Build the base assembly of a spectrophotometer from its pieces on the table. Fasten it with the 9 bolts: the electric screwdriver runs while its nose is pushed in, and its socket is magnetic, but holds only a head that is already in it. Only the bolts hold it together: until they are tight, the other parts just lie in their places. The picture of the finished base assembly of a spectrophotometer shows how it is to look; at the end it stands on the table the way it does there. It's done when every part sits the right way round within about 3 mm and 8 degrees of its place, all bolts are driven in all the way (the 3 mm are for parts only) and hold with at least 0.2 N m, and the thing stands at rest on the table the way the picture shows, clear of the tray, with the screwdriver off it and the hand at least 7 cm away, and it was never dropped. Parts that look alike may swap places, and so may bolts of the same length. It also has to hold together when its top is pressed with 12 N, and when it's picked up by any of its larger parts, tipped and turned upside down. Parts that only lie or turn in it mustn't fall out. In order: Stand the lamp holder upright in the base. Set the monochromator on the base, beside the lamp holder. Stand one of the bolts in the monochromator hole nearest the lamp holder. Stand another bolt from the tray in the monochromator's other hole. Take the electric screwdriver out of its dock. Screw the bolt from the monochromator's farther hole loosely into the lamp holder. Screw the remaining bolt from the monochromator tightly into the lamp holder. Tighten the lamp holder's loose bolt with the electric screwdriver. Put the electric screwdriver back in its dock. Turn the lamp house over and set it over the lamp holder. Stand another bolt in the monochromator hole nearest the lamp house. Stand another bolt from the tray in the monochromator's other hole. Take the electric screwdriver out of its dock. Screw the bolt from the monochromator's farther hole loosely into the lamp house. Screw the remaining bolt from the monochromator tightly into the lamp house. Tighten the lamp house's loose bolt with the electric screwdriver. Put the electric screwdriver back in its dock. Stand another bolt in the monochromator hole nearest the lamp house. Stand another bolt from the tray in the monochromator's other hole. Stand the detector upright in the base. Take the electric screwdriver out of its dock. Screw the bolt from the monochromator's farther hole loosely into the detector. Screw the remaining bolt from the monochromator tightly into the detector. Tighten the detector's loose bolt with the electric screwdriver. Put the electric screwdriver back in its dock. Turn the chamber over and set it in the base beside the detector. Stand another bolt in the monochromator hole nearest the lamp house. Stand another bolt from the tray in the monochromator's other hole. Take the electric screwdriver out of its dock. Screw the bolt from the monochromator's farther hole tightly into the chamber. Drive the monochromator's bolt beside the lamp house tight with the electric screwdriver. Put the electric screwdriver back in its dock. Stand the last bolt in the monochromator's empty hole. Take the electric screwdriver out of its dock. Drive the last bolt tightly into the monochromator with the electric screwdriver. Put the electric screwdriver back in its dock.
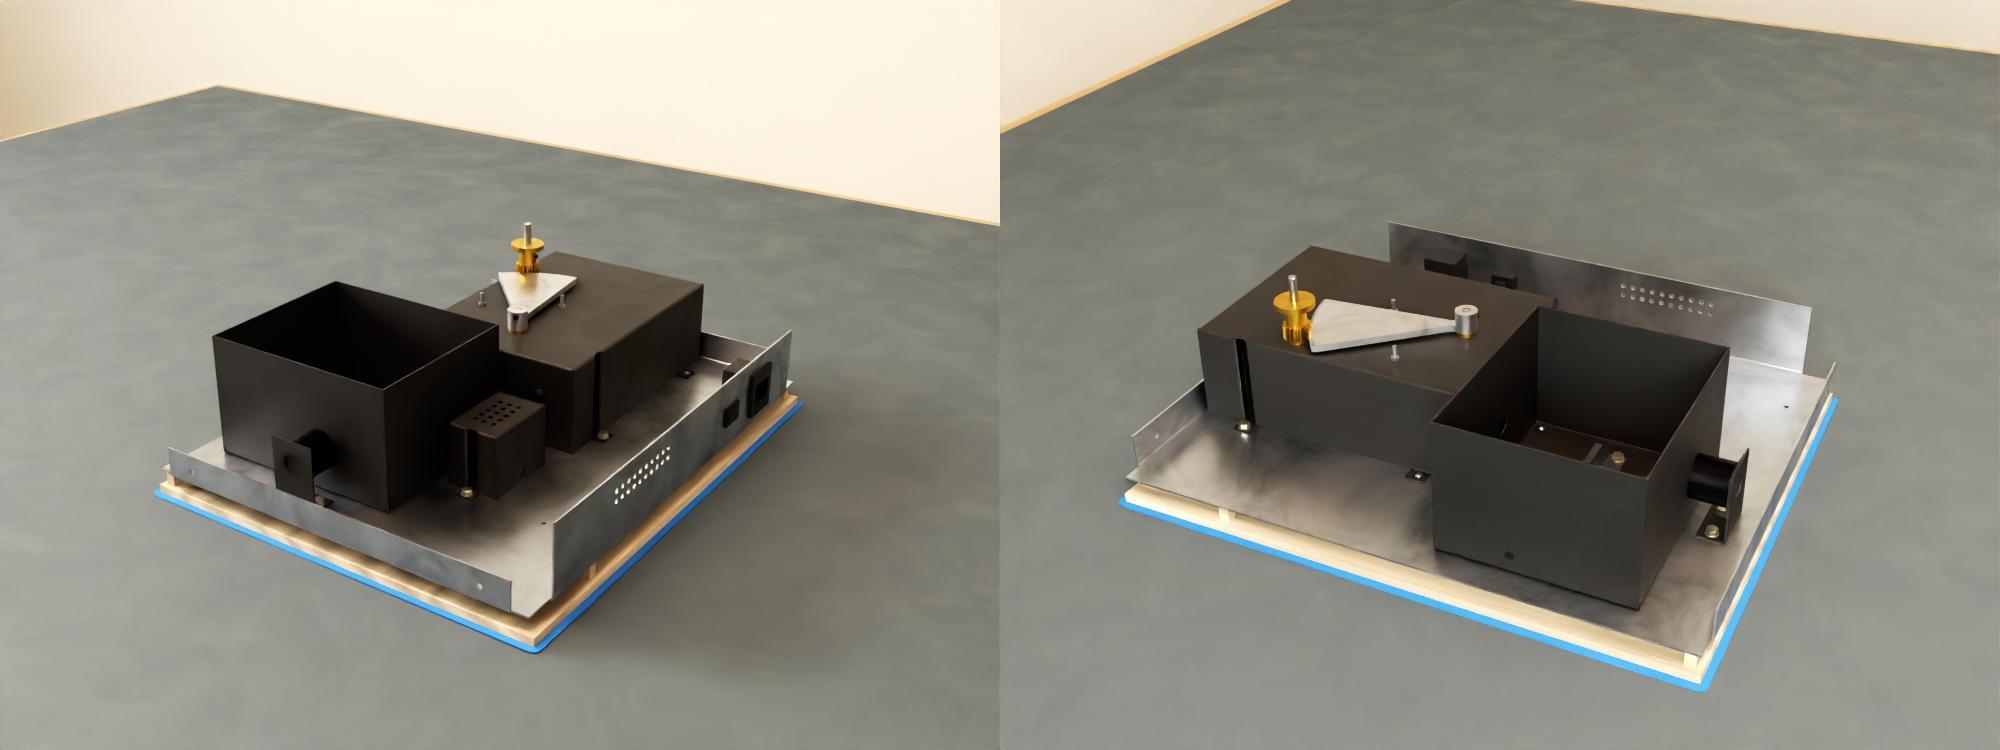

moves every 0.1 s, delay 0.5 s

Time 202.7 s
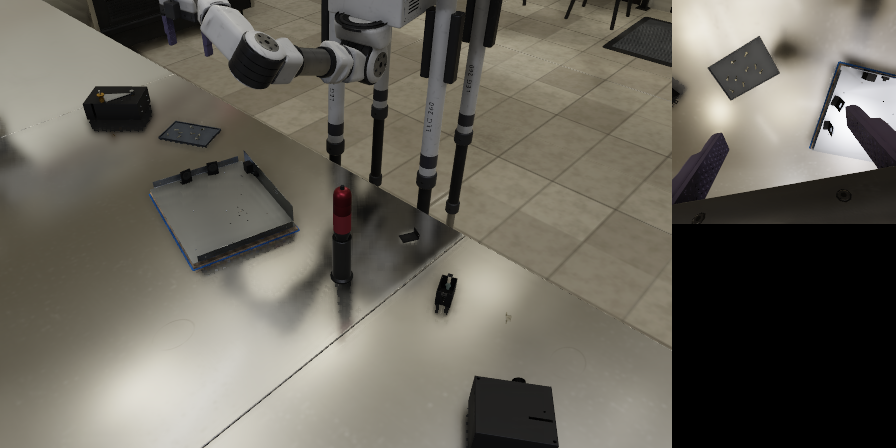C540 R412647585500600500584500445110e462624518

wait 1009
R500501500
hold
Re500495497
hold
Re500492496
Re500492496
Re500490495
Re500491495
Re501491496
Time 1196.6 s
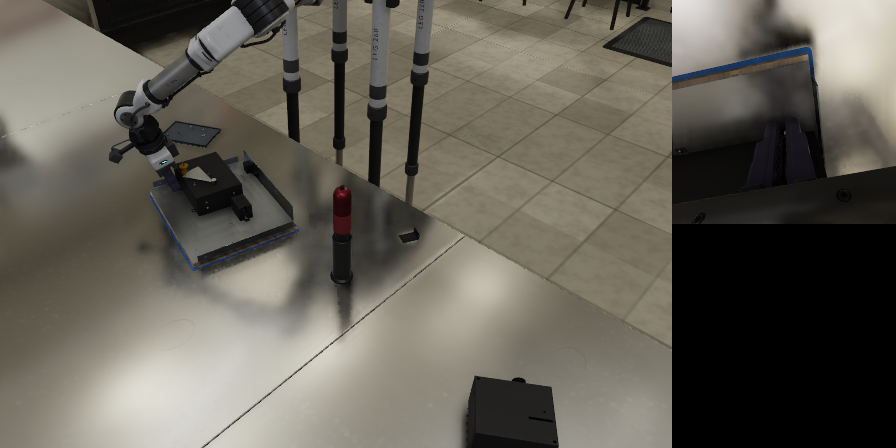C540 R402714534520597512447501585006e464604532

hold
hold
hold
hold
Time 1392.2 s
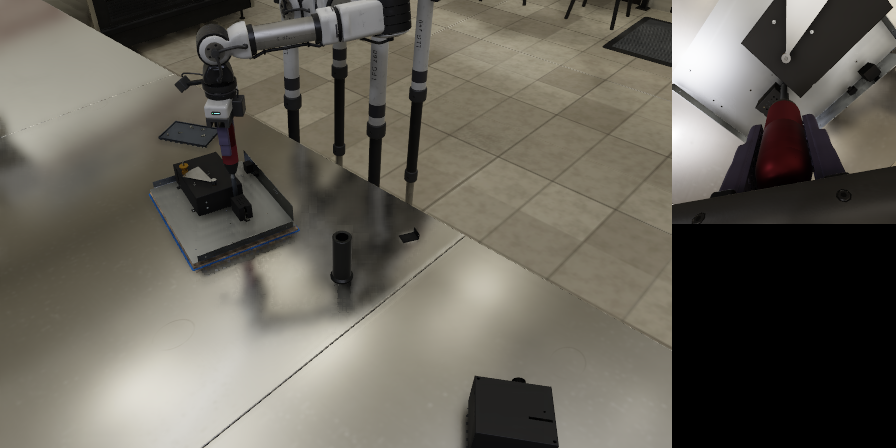C540 R442675516501600499505501600035e527611546

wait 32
R500499500
hold
R499499500
hold
hold
R501499500
hold
hold
hold
hold
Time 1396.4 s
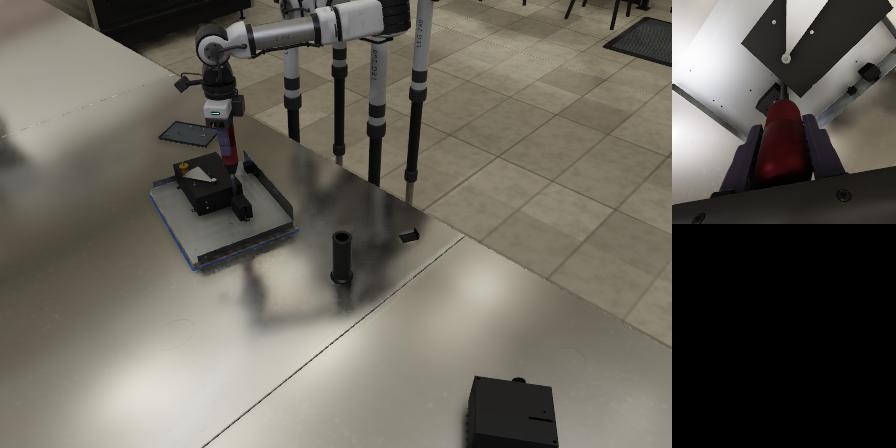C540 R442675516501600498505501600035e527611546

R499499500
hold
hold
hold
R501500500
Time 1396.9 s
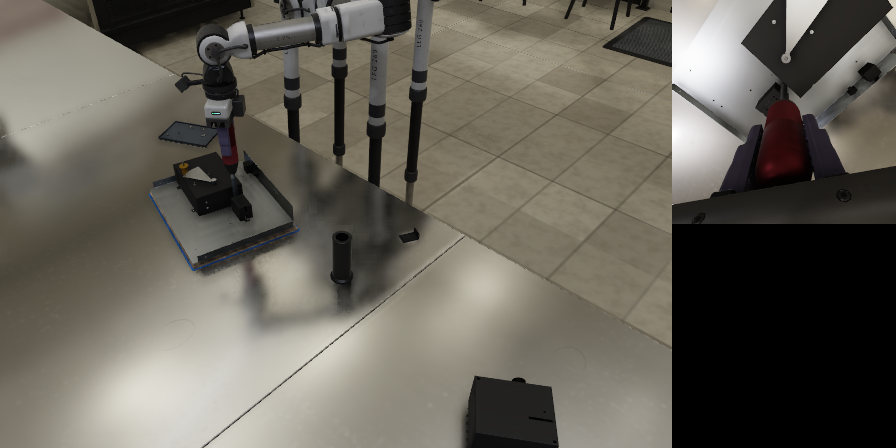C540 R442675516501600498505501600035e527611546

hold
hold
R500500501
hold
R500500500
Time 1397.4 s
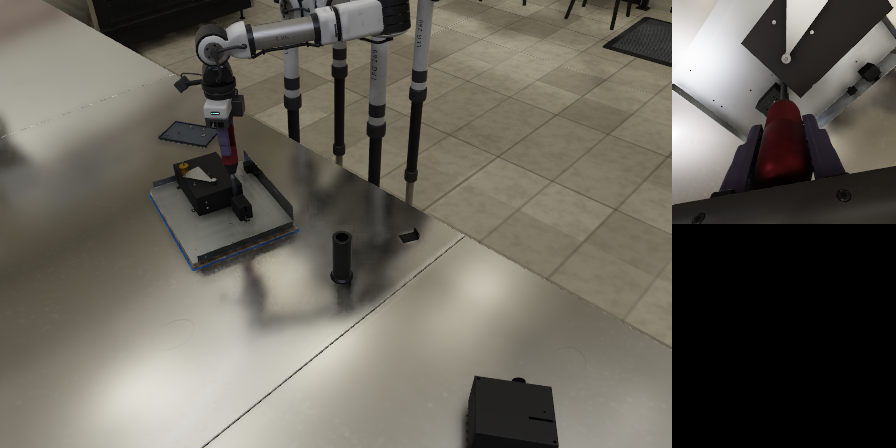C540 R442675516501600499505501600035e527611546

hold
hold
hold
hold
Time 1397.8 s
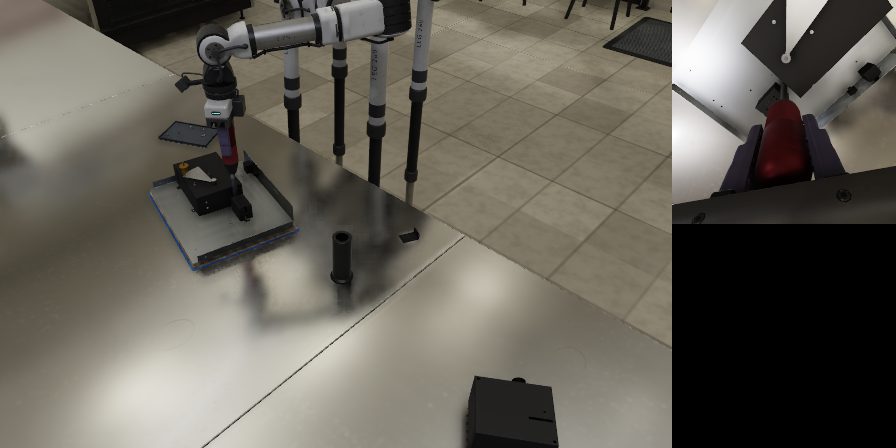C540 R442675516501600498505502600035e527611546

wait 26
R500501500
R500504500
R500505500
hold
hold
hold
hold
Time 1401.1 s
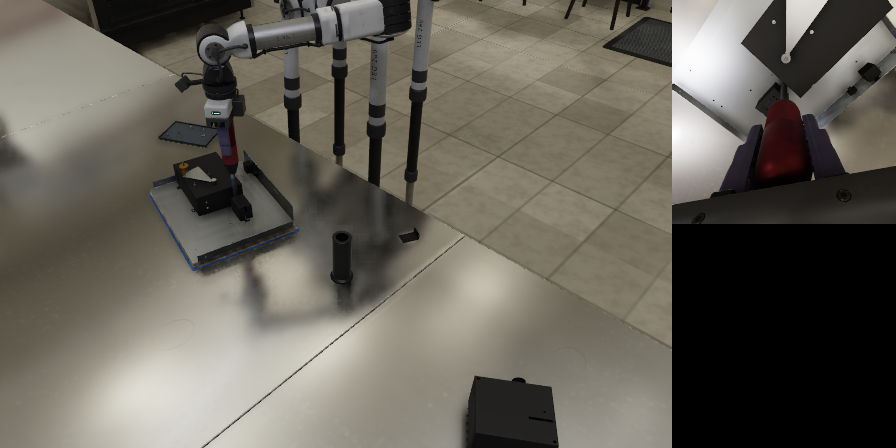C540 R442675516501600498505502600035e527611546

hold
hold
hold
hold
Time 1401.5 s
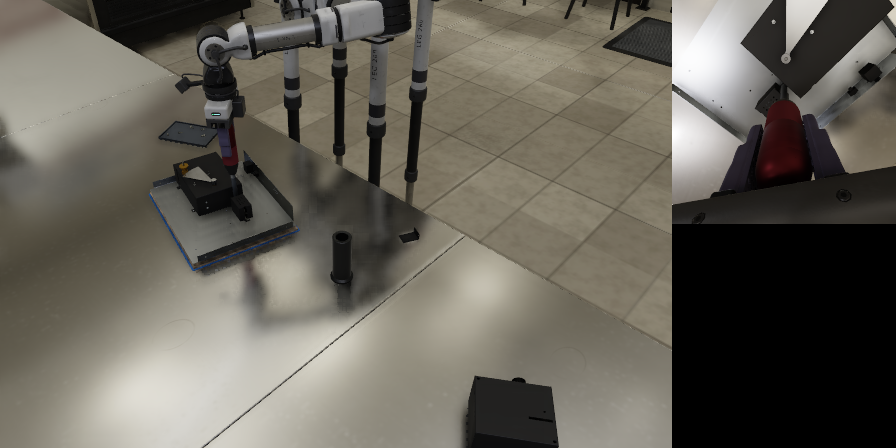C540 R442675516501600498505502600035e527611546

hold
hold
hold
hold
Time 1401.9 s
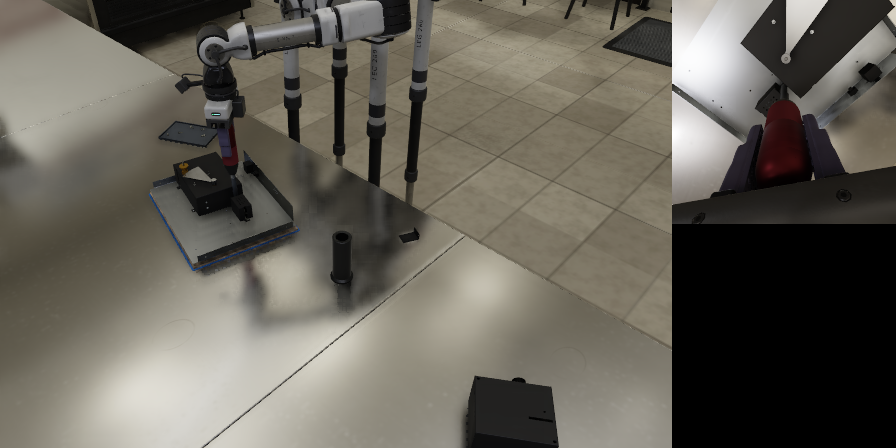C540 R442675516501600498505502600035e527611546

hold
hold
hold
hold
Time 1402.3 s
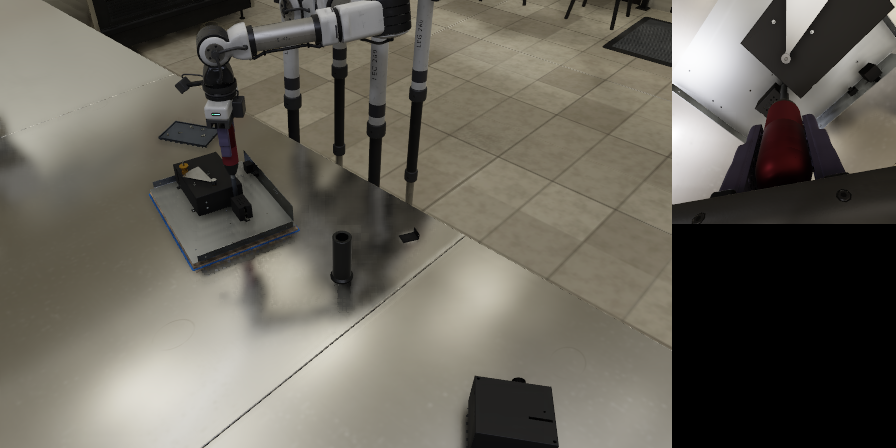C540 R442675516501600498505502600035e527611546

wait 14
R500503500
hold
hold
R500503500
hold
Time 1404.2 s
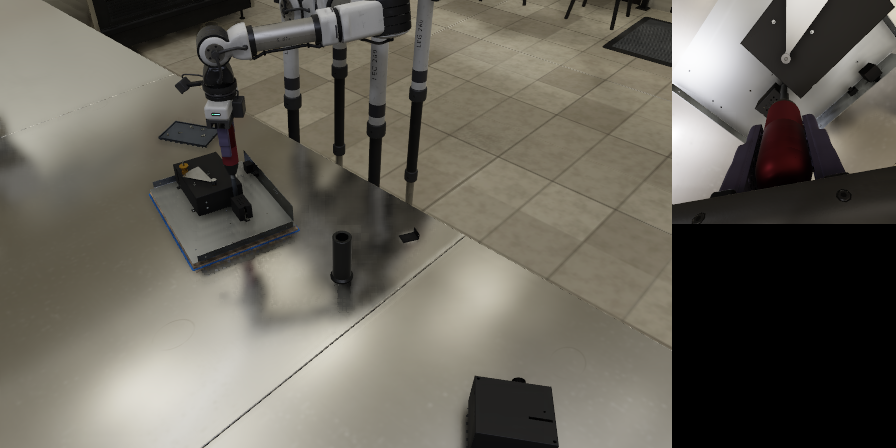C540 R442675516501600498505502600035e527611546

hold
hold
hold
hold
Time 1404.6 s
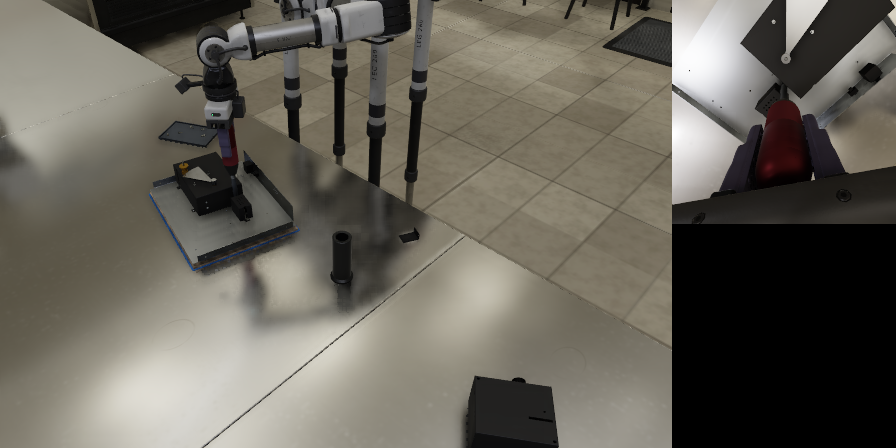C540 R442676516501600498505502600035e527611546

hold
R500503500
hold
R500503500
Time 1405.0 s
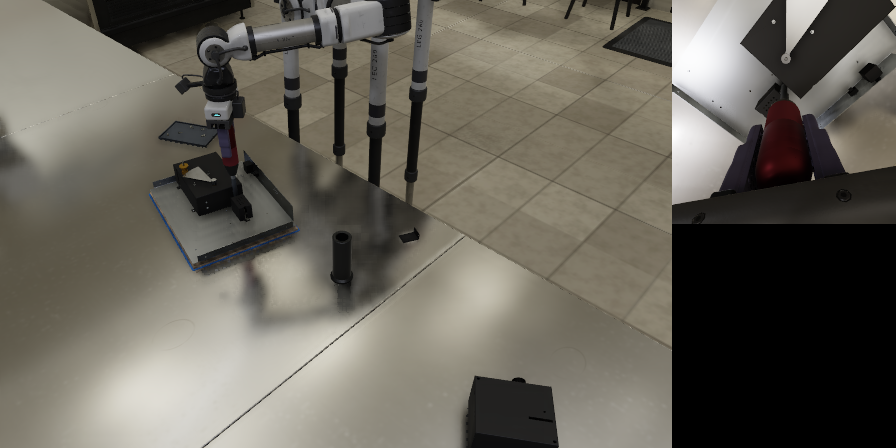C540 R442676516501600498505502600035e527611546

hold
hold
hold
hold
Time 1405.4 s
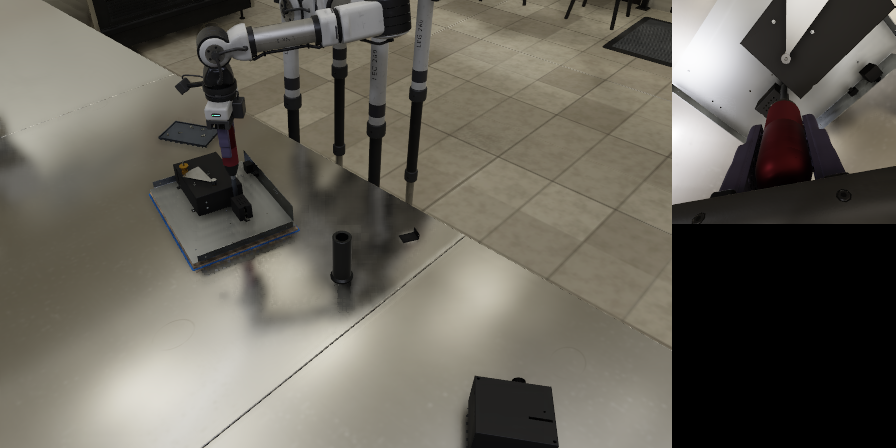C540 R442676516501600498505502600035e527611546

hold
hold
hold
hold
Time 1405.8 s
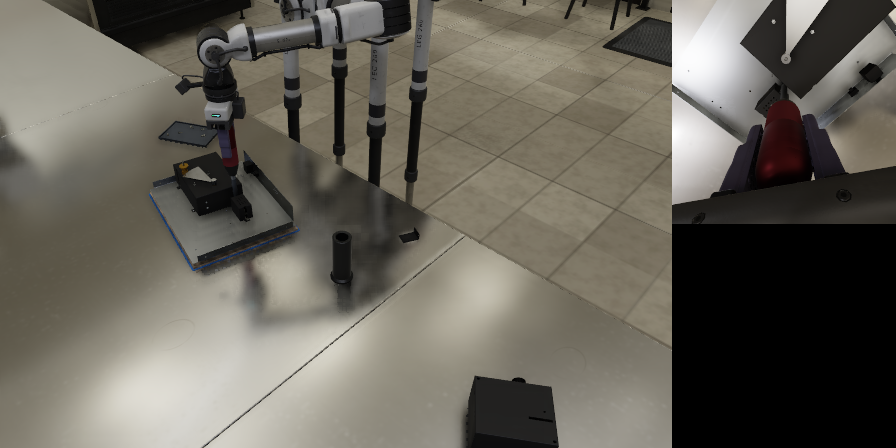C540 R442676516501600498505502600035e527611546

hold
hold
hold
R500501501
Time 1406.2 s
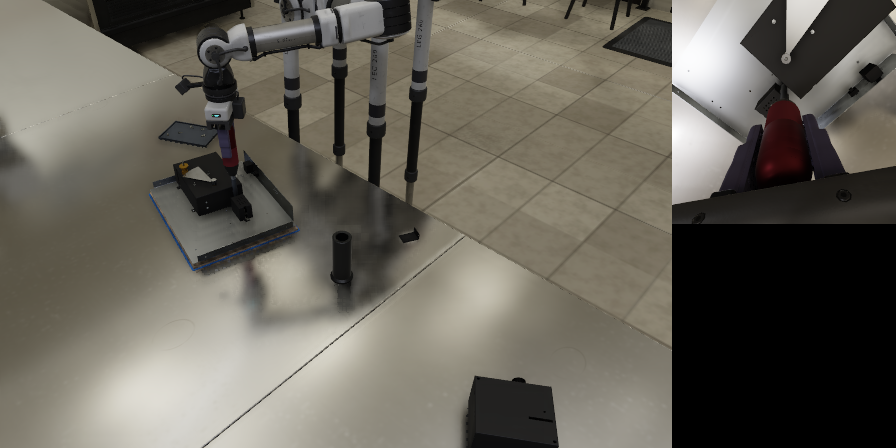C540 R442676516501600498505502600035e527611546

R500499501
hold
hold
hold
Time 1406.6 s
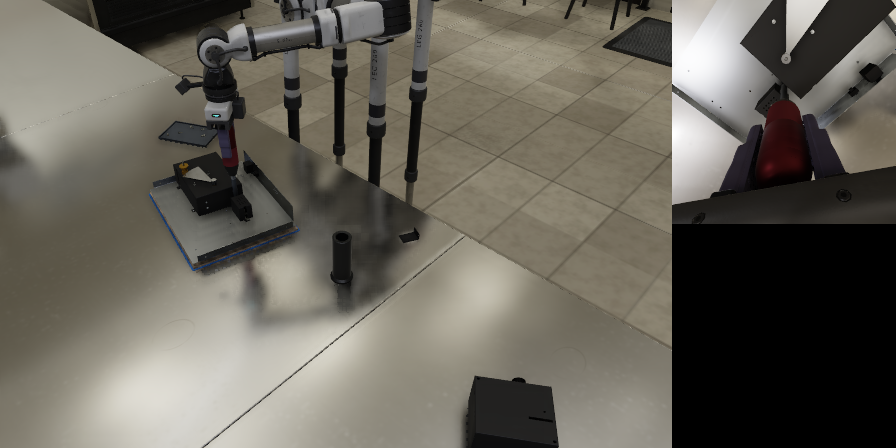C540 R442676516501600498505502600035e527611546

hold
hold
hold
hold
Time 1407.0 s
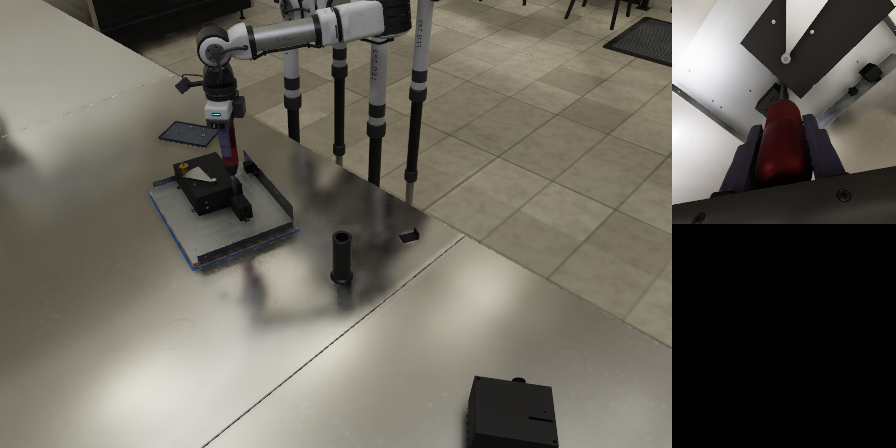C540 R442676516501600498505502600035e527611546

hold
hold
hold
hold
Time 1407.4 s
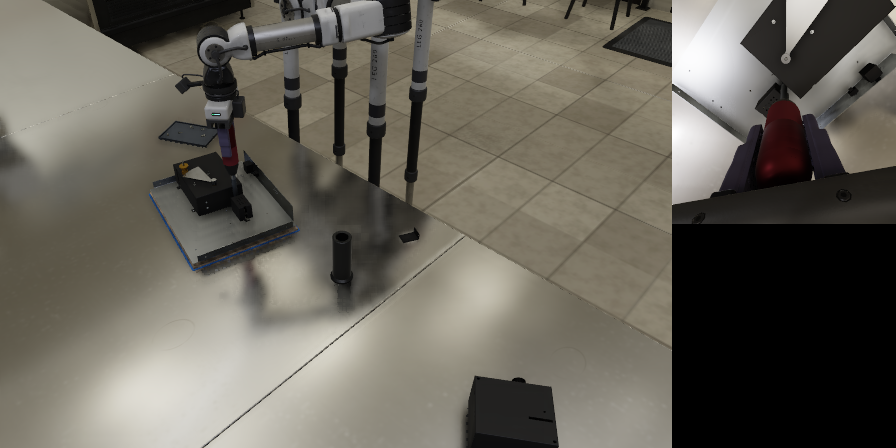C540 R442676516501600498505502600035e527611546

hold
hold
hold
R500498500
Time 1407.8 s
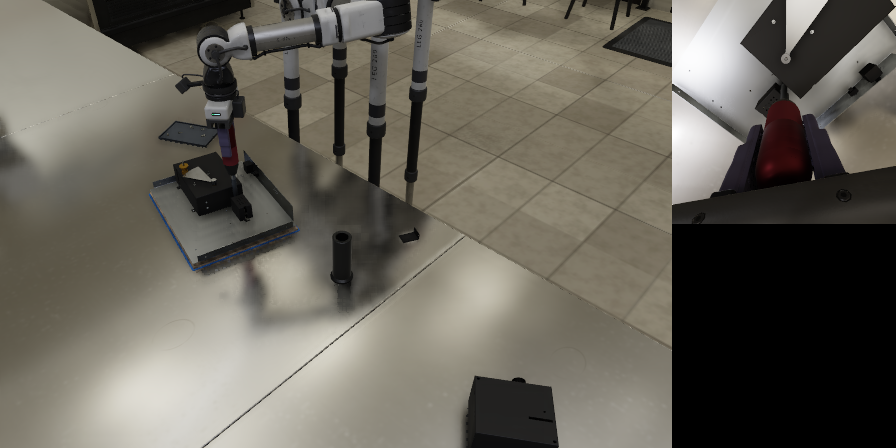C540 R442676516501600498505502600035e527611546

R500491500
R500481500e500484500
R500474500e500475499
R500474500e500473499
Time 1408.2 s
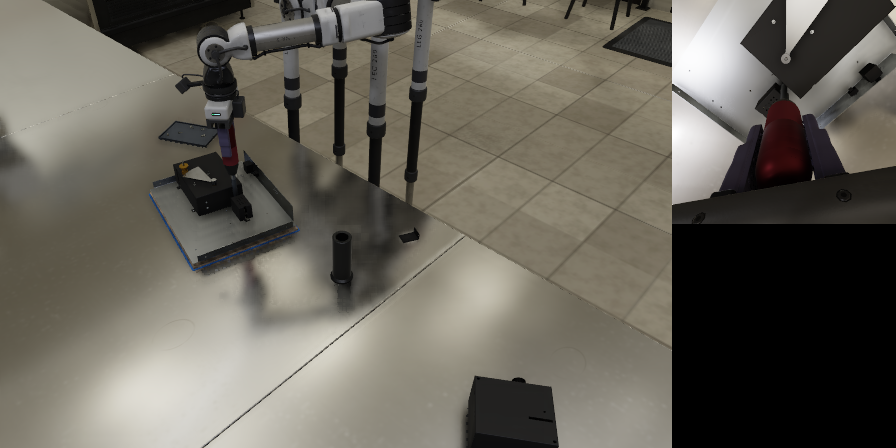C540 R442676516501600498505502600035e527611546

R500478500e500477498
R500484500
Re501492498
R500497500
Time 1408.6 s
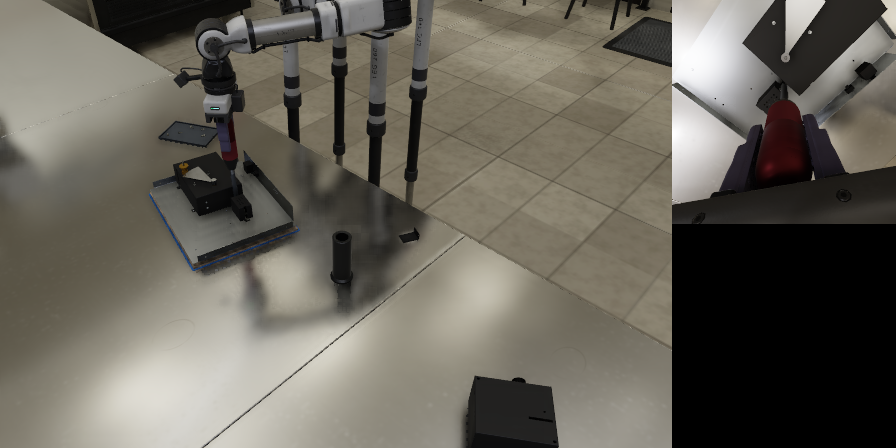C540 R442670516501600498505501600035e527608546

hold
hold
hold
hold
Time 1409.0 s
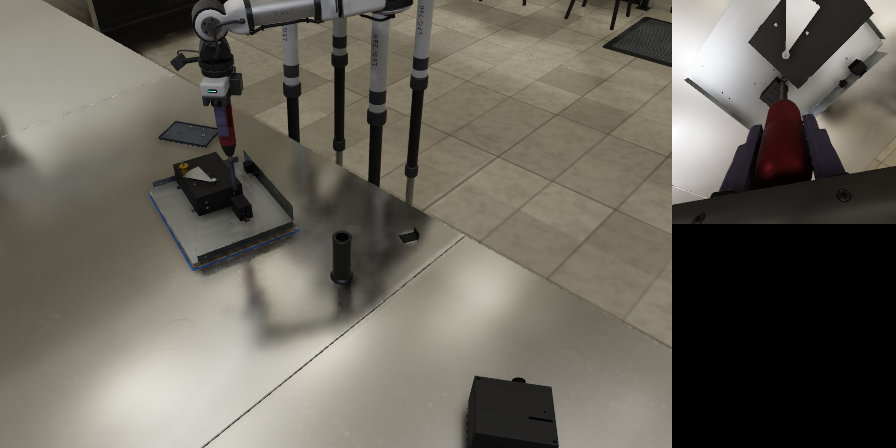C540 R442663516501600498505502600035e527599546

hold
hold
hold
hold
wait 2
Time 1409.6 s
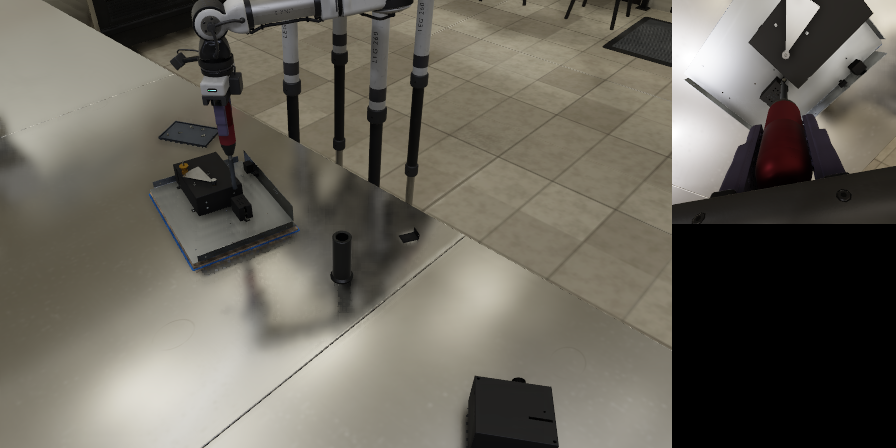C540 R442662516501600498505502600035e527598546

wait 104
R500498500500499500500
R502497498500495500500
R504496495500490501500
R507496490501484501500
R509498485501478501500
R510500482501475501500
R511502481501475501500
R510504483501477500500
R508506485501479500500
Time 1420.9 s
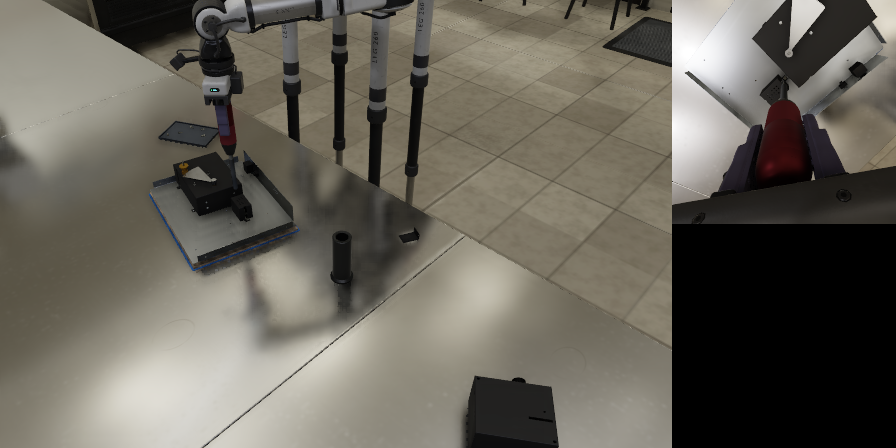C540 R443662516501600499500502600035e528598546

R506505489501484501500
R504504493500490501500
R502502496500495500500
R501500499
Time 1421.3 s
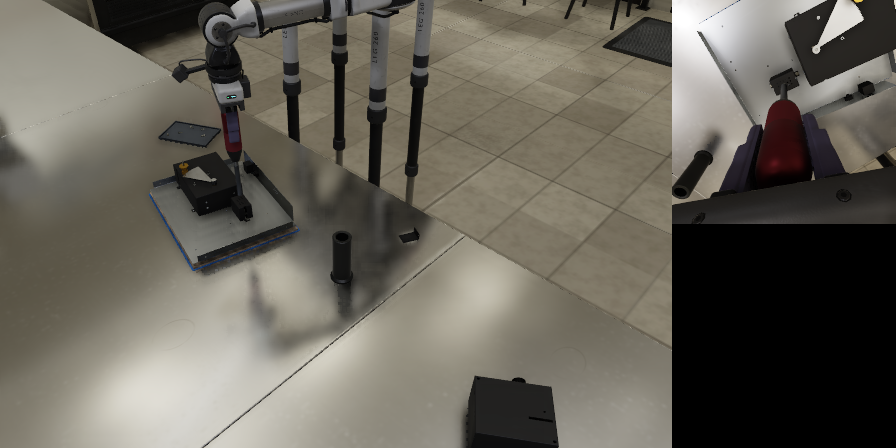C540 R447662509499600500467499594035e529597547

hold
hold
hold
hold
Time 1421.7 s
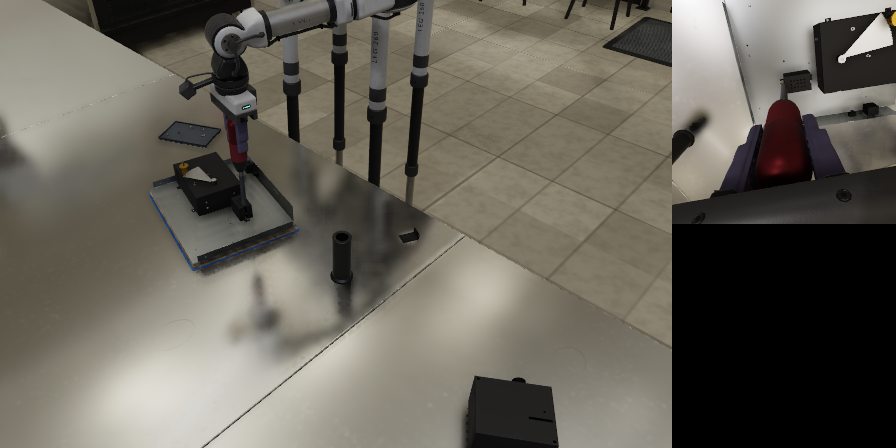C540 R450665503498600502441497581035e529598547

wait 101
R501499500
hold
hold
hold
hold
hold
